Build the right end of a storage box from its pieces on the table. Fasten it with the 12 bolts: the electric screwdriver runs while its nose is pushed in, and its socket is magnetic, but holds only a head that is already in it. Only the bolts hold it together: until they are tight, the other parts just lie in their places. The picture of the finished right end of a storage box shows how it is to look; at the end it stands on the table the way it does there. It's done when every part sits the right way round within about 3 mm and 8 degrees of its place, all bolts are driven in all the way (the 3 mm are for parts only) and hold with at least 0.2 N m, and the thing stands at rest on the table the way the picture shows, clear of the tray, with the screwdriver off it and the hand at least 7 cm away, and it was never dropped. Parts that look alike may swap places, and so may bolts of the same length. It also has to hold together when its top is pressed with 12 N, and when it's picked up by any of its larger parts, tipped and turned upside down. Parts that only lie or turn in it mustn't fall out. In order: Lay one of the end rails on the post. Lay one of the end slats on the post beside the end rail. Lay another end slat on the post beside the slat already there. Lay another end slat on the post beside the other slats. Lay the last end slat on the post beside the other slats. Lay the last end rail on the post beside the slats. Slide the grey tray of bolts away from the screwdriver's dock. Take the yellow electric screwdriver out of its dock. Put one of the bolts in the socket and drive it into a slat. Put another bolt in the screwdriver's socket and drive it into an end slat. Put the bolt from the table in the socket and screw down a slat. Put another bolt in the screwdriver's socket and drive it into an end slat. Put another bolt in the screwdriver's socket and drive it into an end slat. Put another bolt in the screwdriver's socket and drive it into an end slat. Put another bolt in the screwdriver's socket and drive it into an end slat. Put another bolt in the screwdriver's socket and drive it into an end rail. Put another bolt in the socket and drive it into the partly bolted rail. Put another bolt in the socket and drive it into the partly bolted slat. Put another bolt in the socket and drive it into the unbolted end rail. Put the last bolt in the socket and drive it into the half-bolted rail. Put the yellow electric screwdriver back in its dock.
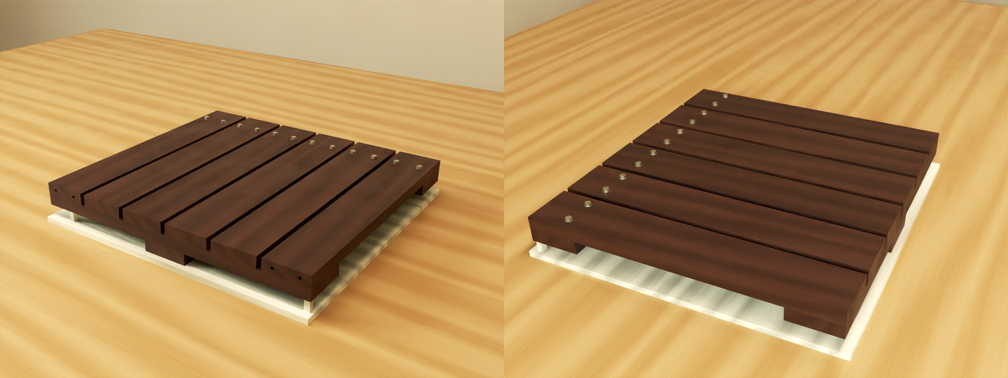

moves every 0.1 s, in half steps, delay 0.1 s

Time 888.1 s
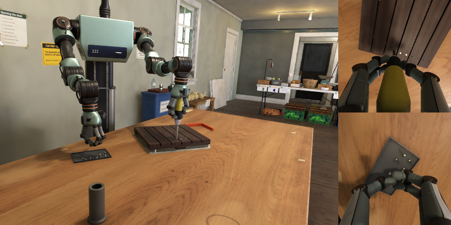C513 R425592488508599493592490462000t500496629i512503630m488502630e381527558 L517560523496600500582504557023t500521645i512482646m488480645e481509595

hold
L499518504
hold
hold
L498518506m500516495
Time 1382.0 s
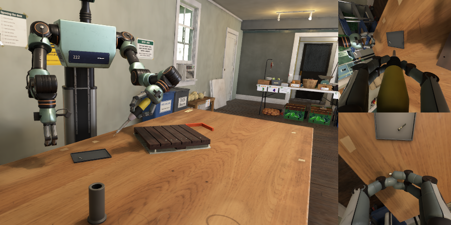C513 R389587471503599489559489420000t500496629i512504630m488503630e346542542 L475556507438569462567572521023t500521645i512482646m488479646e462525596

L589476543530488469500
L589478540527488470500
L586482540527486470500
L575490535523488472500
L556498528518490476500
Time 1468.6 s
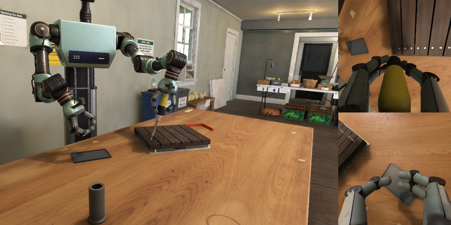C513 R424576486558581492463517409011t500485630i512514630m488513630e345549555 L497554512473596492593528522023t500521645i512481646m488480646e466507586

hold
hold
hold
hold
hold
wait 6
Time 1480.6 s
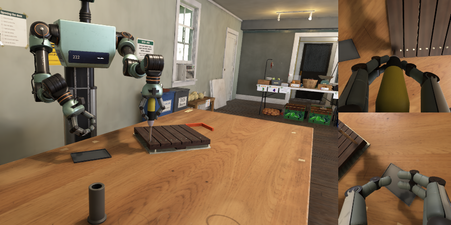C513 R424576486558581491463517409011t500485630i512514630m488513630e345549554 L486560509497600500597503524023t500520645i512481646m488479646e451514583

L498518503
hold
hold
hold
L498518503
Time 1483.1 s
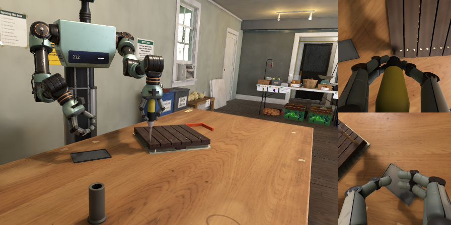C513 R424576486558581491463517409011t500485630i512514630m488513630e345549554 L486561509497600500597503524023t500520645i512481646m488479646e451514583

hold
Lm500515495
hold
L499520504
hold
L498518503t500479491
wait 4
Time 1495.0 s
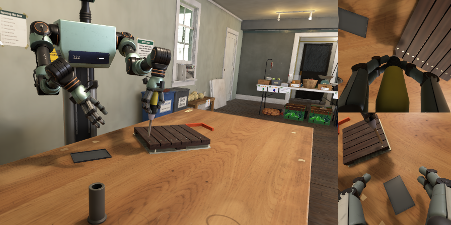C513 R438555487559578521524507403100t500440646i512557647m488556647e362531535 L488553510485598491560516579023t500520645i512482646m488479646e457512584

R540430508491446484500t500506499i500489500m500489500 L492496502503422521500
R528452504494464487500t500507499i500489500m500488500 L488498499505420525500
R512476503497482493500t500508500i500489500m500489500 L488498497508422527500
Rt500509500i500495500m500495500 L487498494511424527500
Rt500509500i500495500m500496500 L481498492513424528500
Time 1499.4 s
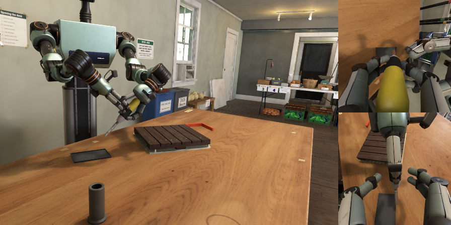C513 R454551493556574537557498418057t500462645i512537646m488536647e373519532 L456553496443573462440431460023t500520645i512482646m488479646e454520588

R517520514 L498496503
R512514511
R506508509
R503502507
hold
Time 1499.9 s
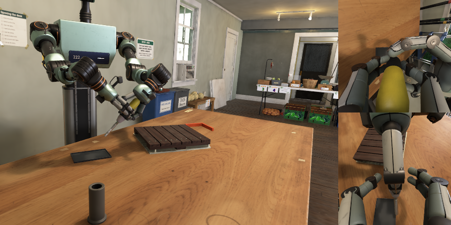C513 R457555495556574537557498418057t500462645i512537646m488536647e374519533 L456553496443573462440431460023t500520645i512482646m488479646e454520588

R498498503
Rt500504500i500496500m500496500
Rt500505500i500495500m500495500
R498496503m500495500
Rt500505500i500495500m500495500
Rt500505500i500496500m500495500
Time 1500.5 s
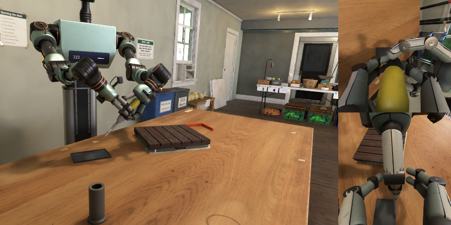C513 R457555495556574537557498418047t500467645i512532646m488532647e374519533 L456553496443573462440431460023t500520645i512482646m488479646e454520588

Rt500505500i500496500m500495500
Rt500505500i500496500m500494500
Rt500505500i500496500m500495500
Rt500505500i500496500m500495500
Rt500505500i500496500m500494500
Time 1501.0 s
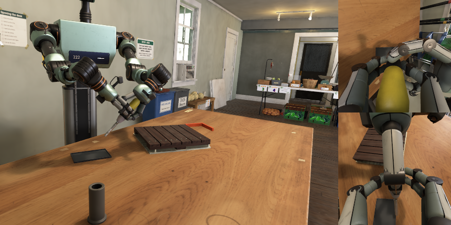C513 R457555495556574537557498418035t500474645i512527646m488525647e374519533 L456553496443573462440431460023t500520645i512482646m488479646e454520588

Rt500505500i500496500m500494500
Rt500499500i500496501m500499500 L498496503
Rt500499500i500496501
Rt500501499i500501500m500498499
Rt500511497i500495498m500491497
Rt500519493i500489496m500485495
Rt500524490i500483494m500481493
Rt500523491
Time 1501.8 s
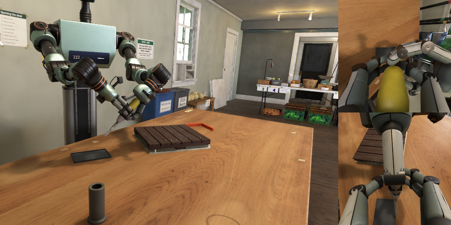C513 R457555495556574537557498418027t500478645i512522646m488522647e374519533 L456553496443572462440431460023t500520645i512482646m488479646e454520588

Rm500481493
Lt500484494i500512496m500512496
Lt500495498i500504499m500504499
Lt500501500i500499500m500499500
Lt500502500i500498500m500498500
L498498503t500503500i500497500m500497500
Lt500504500i500496500m500496500
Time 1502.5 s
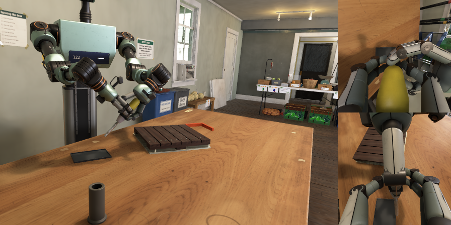C513 R457556495556574537557498418026t500478645i512522646m488522646e374520533 L456553496443573462440431460028t500523645i512479646m488476646e454519588

Lt500512500i500486500m500487500
Lt500514500i500485500m500487500
Lm500491500
Lt500506500i500494500
hold
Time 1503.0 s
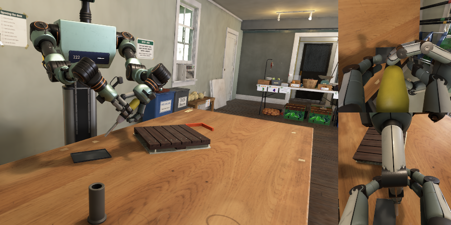C513 R457556495556574537557498418026t500478645i512522646m488522646e374519533 L456553496443573462440431460055t500537645i512464647m488464646e454519588

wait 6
Rt500521492m500481494 L499496504
L503490507
L514478514
L524466521
L534456528
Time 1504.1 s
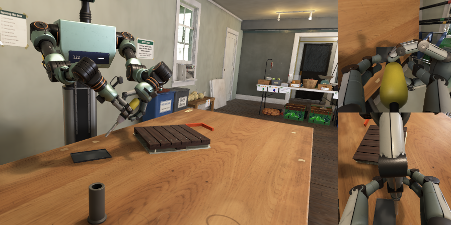C513 R457555495556574537557498418026t500478645i512522646m488522647e375519533 L459550498443573462439431460057t500538645i512463647m488464646e456520589

L539450531
L539446531
L538448530
Ri500483494 L536450529
L534452525
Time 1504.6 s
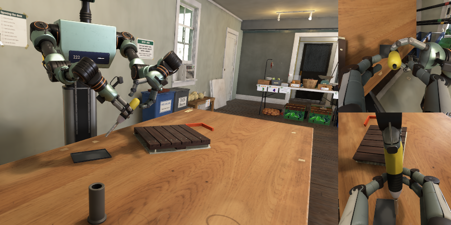C513 R458555495556574537557498418026t500478645i512522646m488522647e374519533 L469538505443573462439431460057t500538645i512463647m488464646e461519591

L527462521
Rm500481493 L516474516
L506488509
hold
hold
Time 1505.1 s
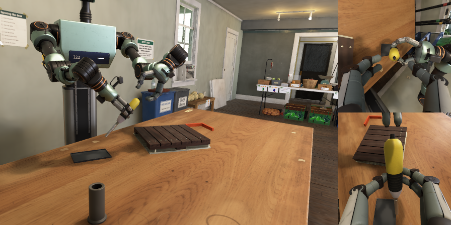C513 R457555495556574537557498418026t500478645i512522646m488522647e374519533 L474532508443573462439431460057t500538645i512463647m488464646e466517592

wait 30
Ri500483493
hold
hold
hold
Ri500483494
hold
hold
hold
hold
hold
hold
hold
hold
hold
hold
hold
hold
Rt500520492
hold
hold
hold
B502501501
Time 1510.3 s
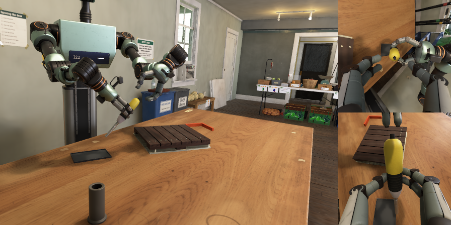C513 R458555495556574537557498418026t500478645i512522646m488521647e374519533 L474532508443573462439431460057t500538645i512463647m488464646e466517592

B509506508
B522514518
L506500502 B535522527
B543528534
B546530537
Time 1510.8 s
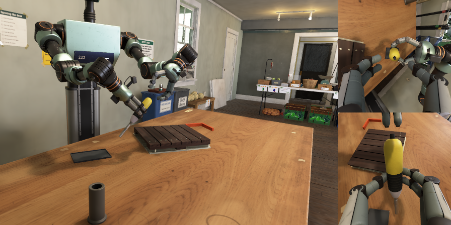C513 R480555496554574541563498422026t500478645i512521646m488521647e396519528 L496531510446573458442431455057t500538645i512463647m488464646e483516593

B544529536
B536523529
R486488507498500499500 B525516521
B511507509
hold
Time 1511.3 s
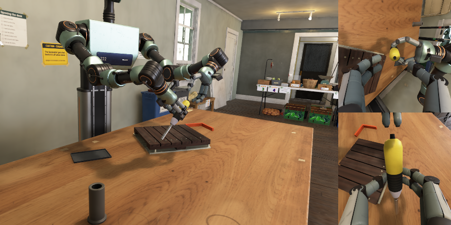C513 R513556500549574545570498429026t500478645i512522646m488521647e422520524 L527532515449572453447431451057t500538645i512463647m488464646e503517597

hold
hold
hold
hold
hold
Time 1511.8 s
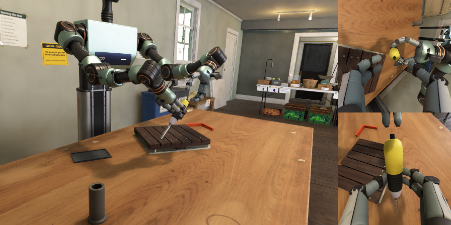C513 R511556499549574546570498428026t500478645i512521646m488521647e423519524 L525532515450573453447431451057t500538645i512463647m488464646e504517597

hold
hold
hold
hold
hold
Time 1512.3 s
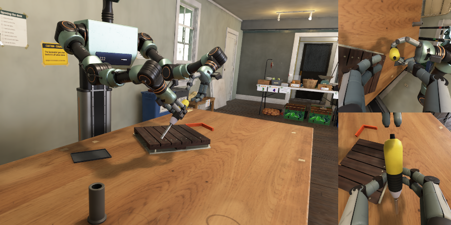C513 R511555500549574546570497428026t500478645i512521646m488521647e423519524 L525531515450573453447431451057t500538645i512463647m488464646e504517597

hold
hold
Rm500480493
hold
hold
Rm500481493
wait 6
R491490492498504499500t500520493
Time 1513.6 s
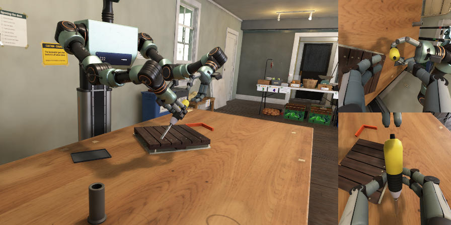C513 R511555499549574545570497428026t500478645i512521646m488521647e423519524 L525531515450573453447431451057t500538645i512463647m488464646e504517597

R482484476497512498500
R471474457496520495500
R463466440496526492500
R458458426493532488500t500521492
R456456422493534488500
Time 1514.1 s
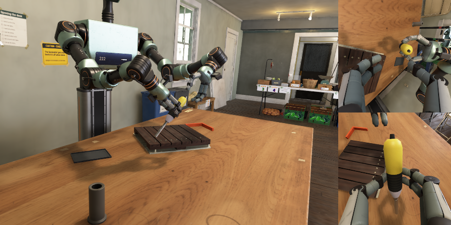C513 R505549486561573532554491417026t500478645i512521646m488521647e415526521 L525531515450573453447431451057t500538645i512463647m488464646e504517597

R457458423493534488500
R461462426496534488500
R459462425496534488500
R457460421496534485500
R457458421494532484500
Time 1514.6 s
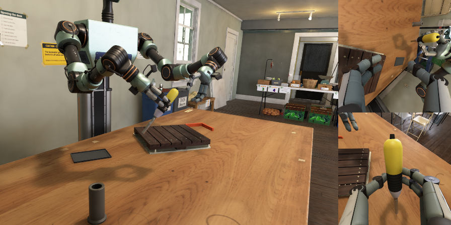C513 R494539464575566507524482405026t500478645i512521646m488521647e401530515 L525531515450573453447431451057t500538645i512463647m488464646e504517597

R456460425497532483500
R456460425497532483500
R456458422497532483500
R456458422496532481500
R453456418497534479500
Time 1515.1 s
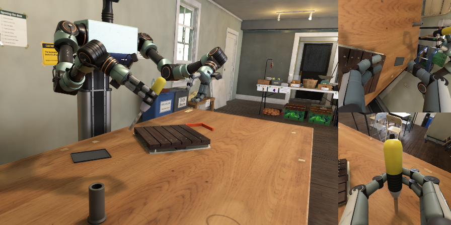C513 R483528442583553481492478403026t500478645i512521646m488521647e389530509 L525531515450573453447431451057t500538645i512463647m488464646e504517597

R454460424497532479500
R456460425497530479500
R457462423496530478500
R458458422497530476500
R459460425497528476500
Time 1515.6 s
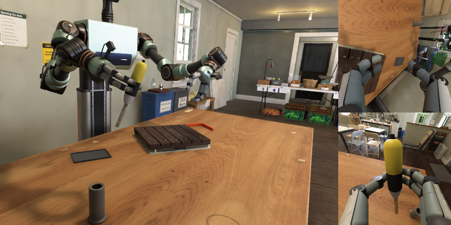C513 R472518420583535457462481410026t500478645i512521646m488521647e380527505 L525531515450573453447431451057t500538645i512463647m488464646e504517597

R461458426497528476500
R462458424497528476500
R464460423495528475500
R463462425495526475500
R466464432497522476500
